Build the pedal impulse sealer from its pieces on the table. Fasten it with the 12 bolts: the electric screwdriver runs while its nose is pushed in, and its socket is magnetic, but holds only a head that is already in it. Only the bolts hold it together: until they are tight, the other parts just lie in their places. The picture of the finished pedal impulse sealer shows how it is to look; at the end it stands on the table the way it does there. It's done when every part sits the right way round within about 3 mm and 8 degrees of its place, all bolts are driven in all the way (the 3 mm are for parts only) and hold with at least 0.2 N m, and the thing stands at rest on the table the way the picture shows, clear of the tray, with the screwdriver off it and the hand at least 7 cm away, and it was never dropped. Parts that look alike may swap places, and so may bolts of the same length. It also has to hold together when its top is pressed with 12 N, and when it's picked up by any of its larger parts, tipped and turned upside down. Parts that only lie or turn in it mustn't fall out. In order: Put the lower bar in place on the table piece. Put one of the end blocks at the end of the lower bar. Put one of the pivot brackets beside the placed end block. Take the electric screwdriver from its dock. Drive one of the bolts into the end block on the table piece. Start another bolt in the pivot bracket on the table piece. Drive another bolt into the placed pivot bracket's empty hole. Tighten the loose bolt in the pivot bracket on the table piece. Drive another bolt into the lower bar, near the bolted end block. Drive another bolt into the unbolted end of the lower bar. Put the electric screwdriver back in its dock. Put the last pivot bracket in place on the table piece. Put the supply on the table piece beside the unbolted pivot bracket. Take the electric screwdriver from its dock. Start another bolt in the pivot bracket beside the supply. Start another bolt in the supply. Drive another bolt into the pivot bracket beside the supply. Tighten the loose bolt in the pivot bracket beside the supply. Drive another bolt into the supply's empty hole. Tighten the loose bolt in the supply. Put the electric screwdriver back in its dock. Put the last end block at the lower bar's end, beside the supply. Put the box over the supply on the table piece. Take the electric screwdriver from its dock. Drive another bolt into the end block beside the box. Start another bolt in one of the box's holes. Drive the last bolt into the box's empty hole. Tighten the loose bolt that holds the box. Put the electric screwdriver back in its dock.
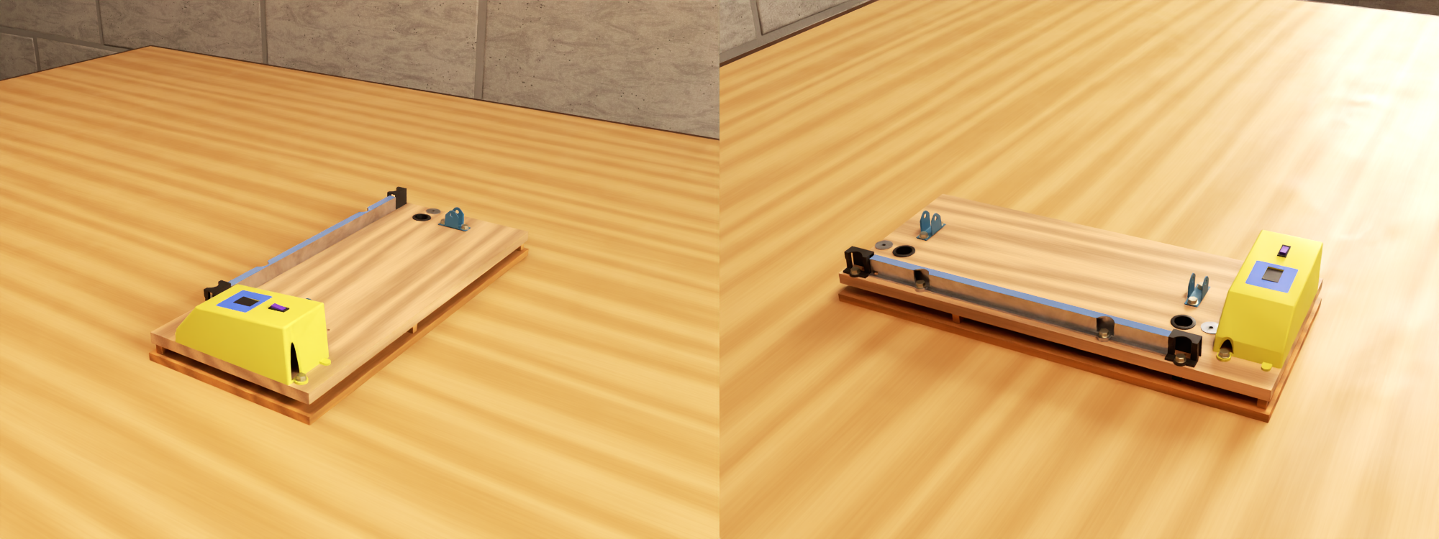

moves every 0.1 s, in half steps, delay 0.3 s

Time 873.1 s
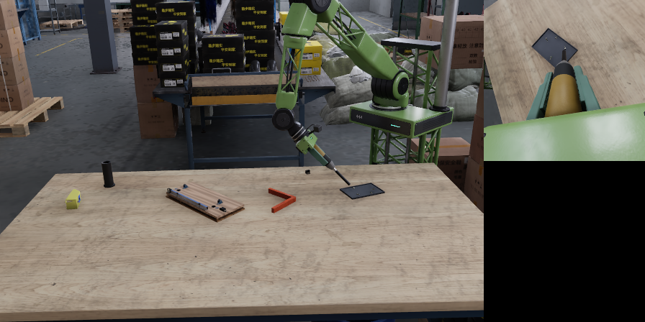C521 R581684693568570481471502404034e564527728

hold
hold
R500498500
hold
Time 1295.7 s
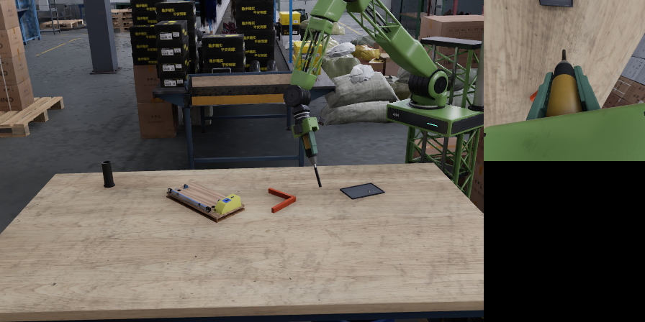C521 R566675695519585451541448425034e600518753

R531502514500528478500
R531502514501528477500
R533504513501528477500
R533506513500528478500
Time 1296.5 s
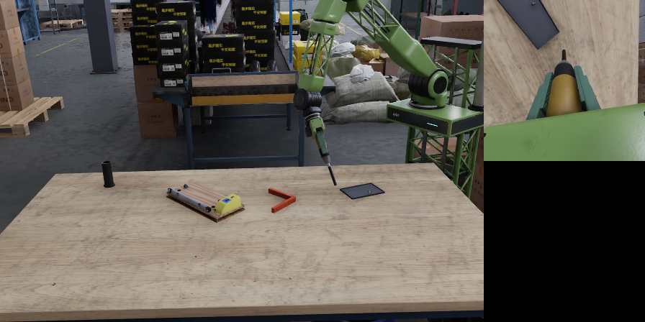C521 R580677701523578442486443419034e599518756

R530502516501528477500
R529504515501528477500
R529504515503528478500
R531504514504528476500
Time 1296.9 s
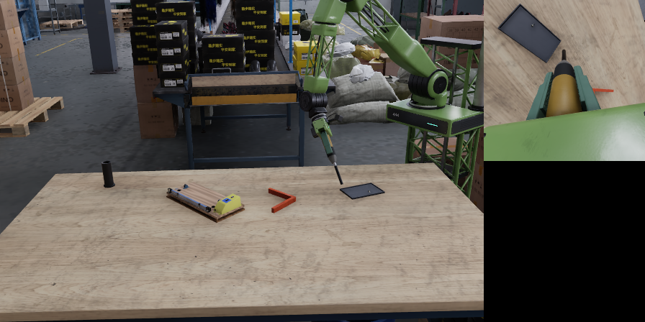C521 R587678704523575438459450424034e598518757

R531502514504528476500
R529504515503528478500
R530504516503528478500
R530506516503528478500
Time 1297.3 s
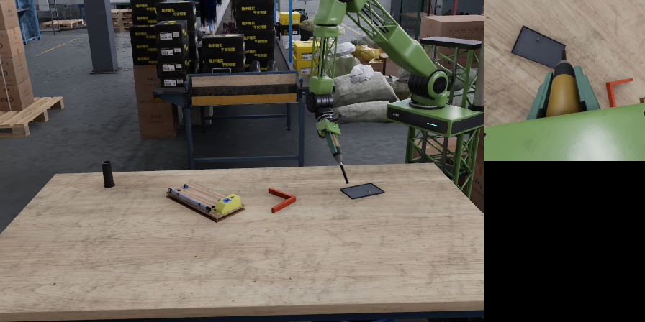C521 R594679708522573435435461435034e597518758

R530506516503528478500
R533506515504528476500
R539506517504526476500
R544508520506524477500
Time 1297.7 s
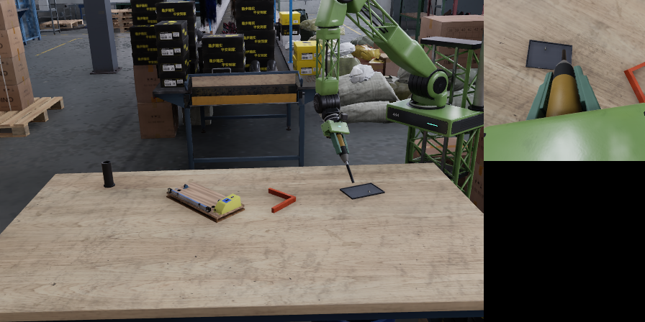C521 R600680711519571432417475451034e596519758

R541510521506522480500
R536512518505518482500
R528516512505510486500
R520518509503506492500
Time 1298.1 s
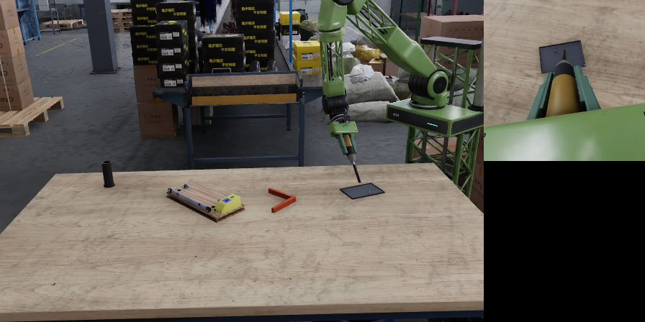C521 R609682715518571431406492468034e595521757

R511512505
hold
R500498500
hold
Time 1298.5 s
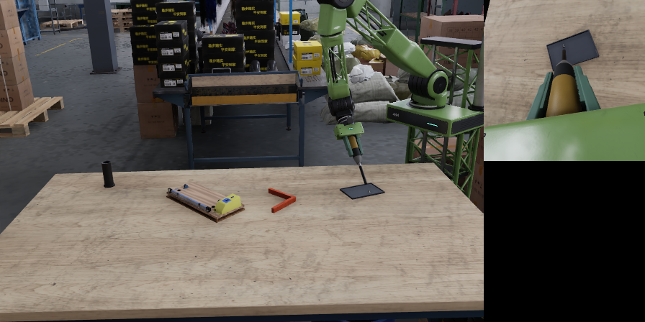C521 R615686718518571432403501475034e592525755

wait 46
R499500497
R500500493
R500500486498498499500
R500502483
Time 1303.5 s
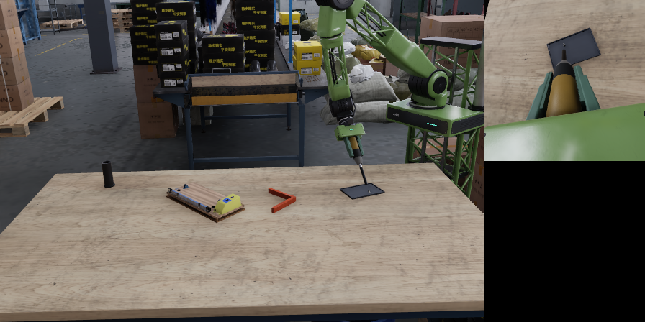C521 R615686717518571432403501475034e592525755

R500502483500498500500
R501502484500498500500
R502502487
R501504488500498500500
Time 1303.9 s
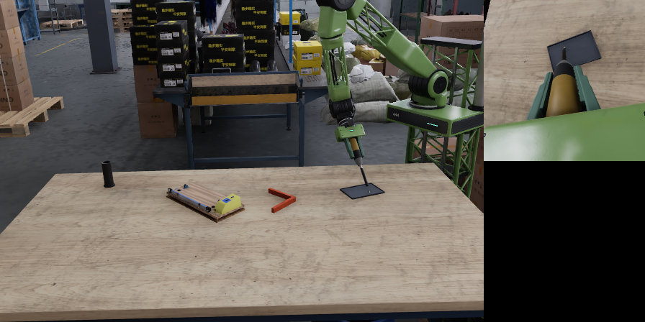C521 R615687714519571432403502474034e593526752

R500504493
R501506496
R501506496
R501504496
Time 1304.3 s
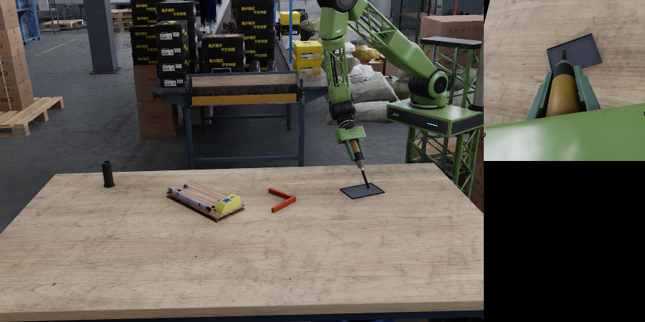C521 R615688711520571433404502473034e594527749

R501504496
hold
R502504497
R502504497
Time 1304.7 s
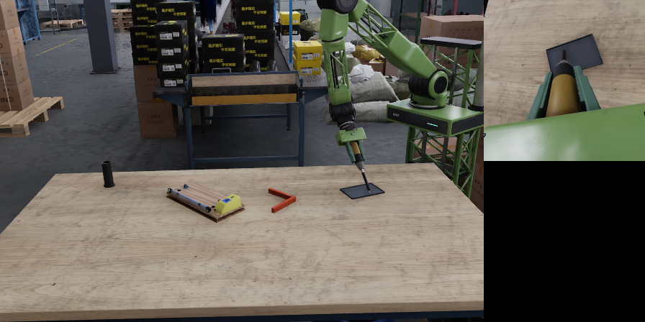C521 R615689710520571432404501473034e593528748

hold
hold
hold
hold
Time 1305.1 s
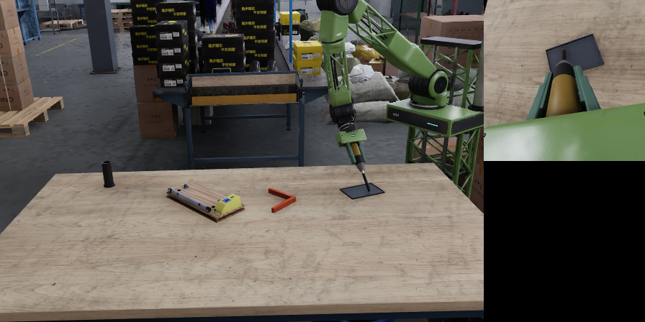C521 R616690709520570432404502473034e593530747

hold
hold
hold
R500502500
R501504498
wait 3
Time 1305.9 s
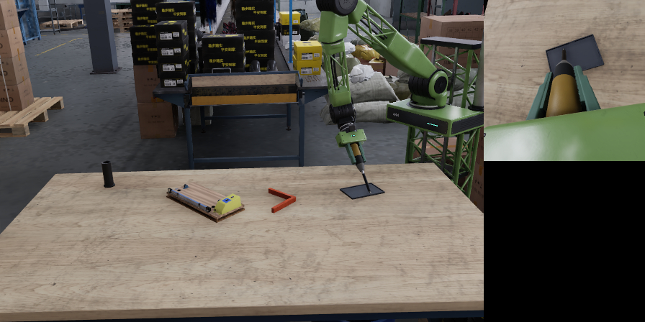C521 R616690709520570432404501473034e592530747

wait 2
R499502497
R499502494
R500502493
hold
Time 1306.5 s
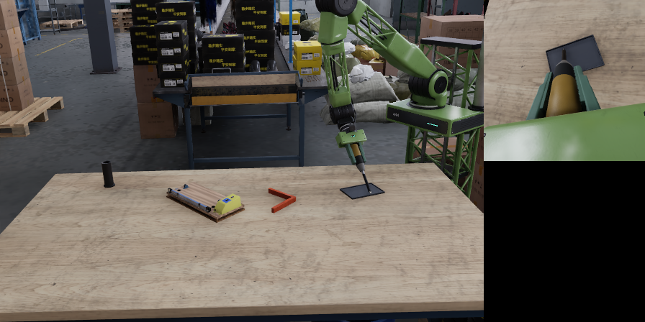C521 R616690709521570431404502473034e592530747

hold
hold
hold
hold
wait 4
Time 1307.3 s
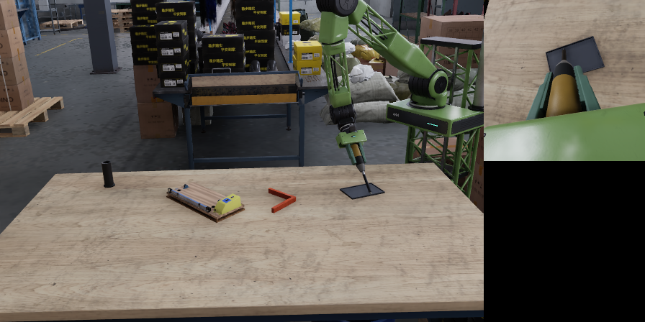C521 R616690708521570431404501473034e593530746

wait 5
R501502498
R502500497503502499500
R502502497507512490500
R501502498510526475500
R501502498511536466500
R500502500512540465500
R500502500510528475500
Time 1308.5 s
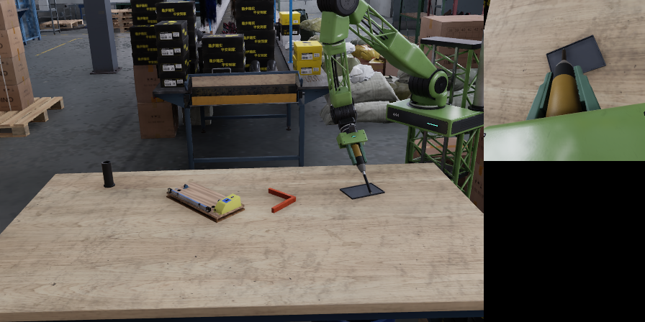C521 R616690708520570431402515486034e593530745

R500502500505512489500
R498502499499490512500
R498502499495466535500
R498502499492452548500
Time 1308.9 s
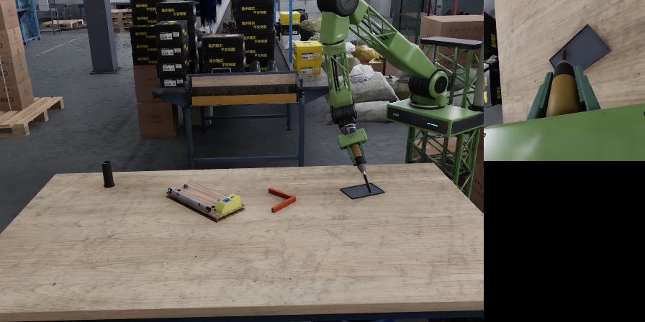C521 R617690708520569431405531503034e593530745

R498502499491448549500
R498502499489448551500
R498502499489448551500
R498502499492462536500
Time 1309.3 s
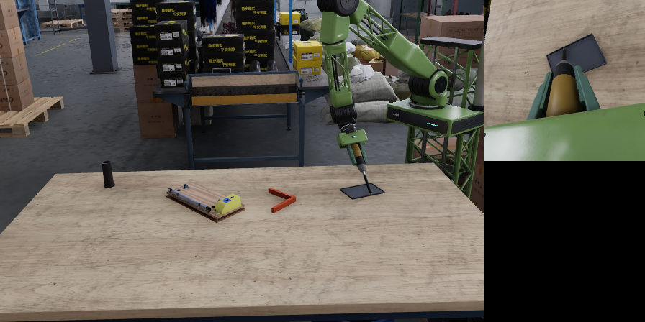C521 R616690707520570432404499471034e594530745

hold
R500502500504510491500
R502502501511534469500
R504502501514548454500
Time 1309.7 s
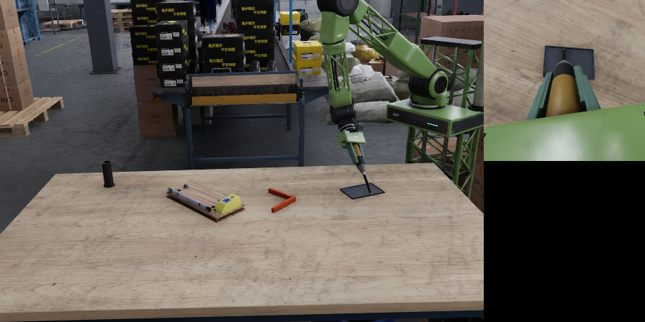C521 R615690707520570432419473448034e593530745

R504502501517552451500
R503502499514544459500
R503502499509530472500
R500504500502504497500
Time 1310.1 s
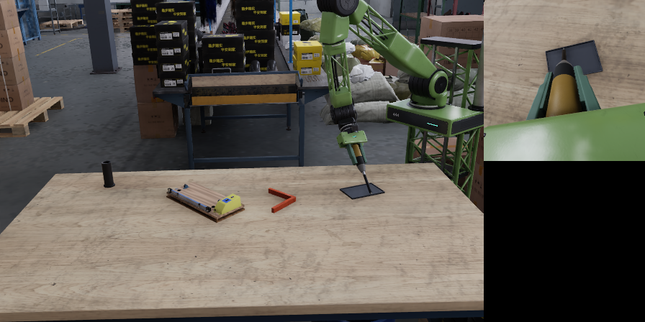C521 R616690708520570431402509480034e593530745

R498506499491474523500
R497506501487460537500
R499506502486460539500
R501506503488482518500
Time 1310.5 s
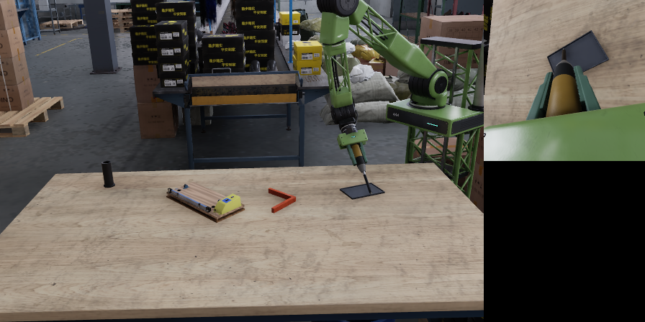C521 R616691708520569430402508480034e592531745

R499508504494512484500
R499510504499528463500
R499510504499532458500
R499510504493516478500
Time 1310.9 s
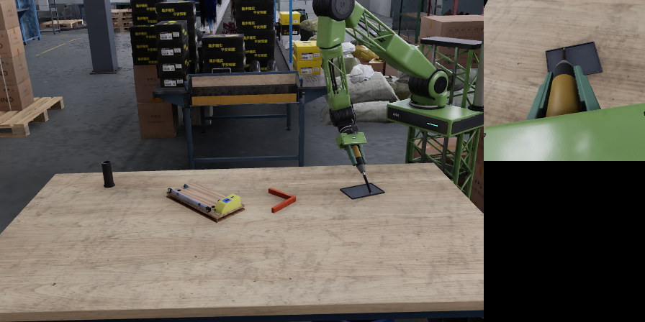C521 R616692709521565427405497470034e588535747

R498510503485488511500
R498510503481476531500
R498510503479476531500
R499512502484488513500
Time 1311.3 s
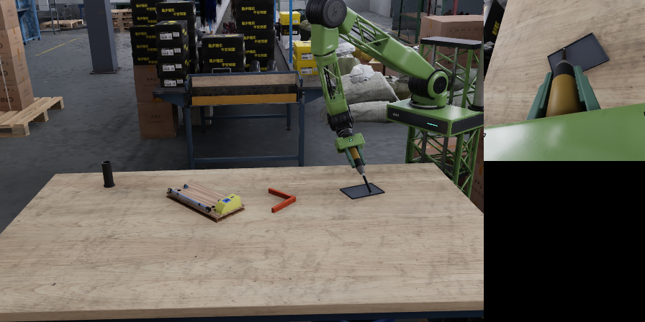C521 R616694710523557421403505475034e582543750

R499512502490506486500
R500508500495510479500
hold
R502500497
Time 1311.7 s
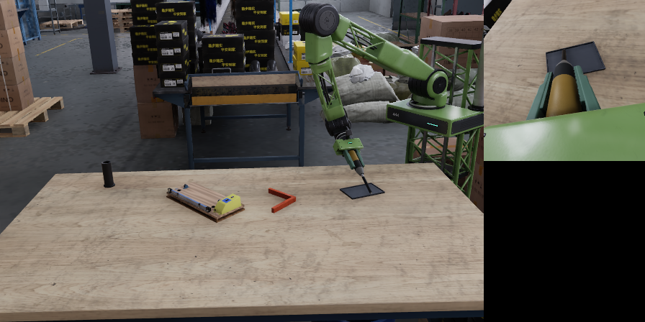C521 R615696711524550417404498471034e575551753

hold
R502498497500500500500
hold
R501498498
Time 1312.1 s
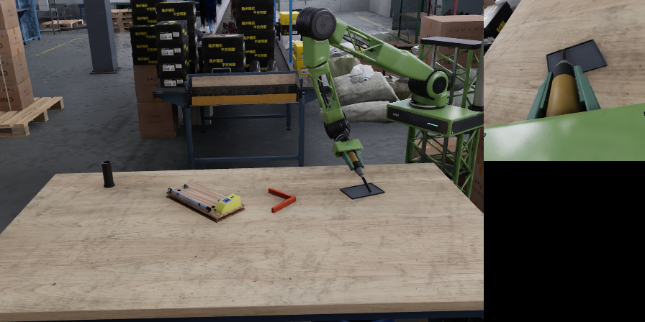C521 R615696711524548416404502473034e574553753

R501496503
R499490504503498499500
R501482503508500503500
R501472498515500506500
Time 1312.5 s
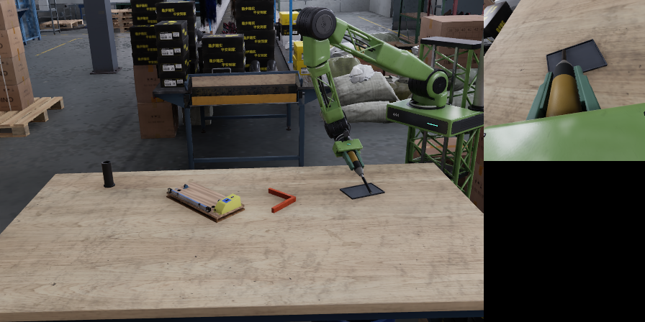C521 R615696711524549416404502473034e574552753

R501462491523500506500
R496454485529500508500
R492454480533500508500
R489460480532500510500
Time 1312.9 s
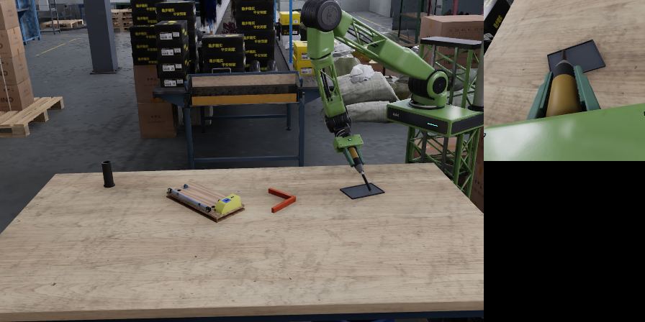C521 R615691711523558422404502473034e583539752

R488468482530500509500
R489476485524500507500
R492482487515500506500
R495488494509500504500
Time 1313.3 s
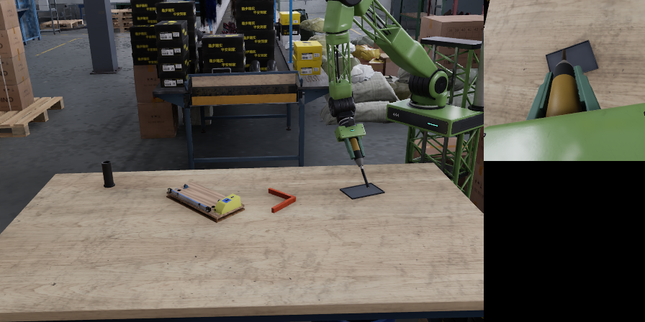C521 R612682706518578440404502474034e604517747

hold
hold
hold
hold
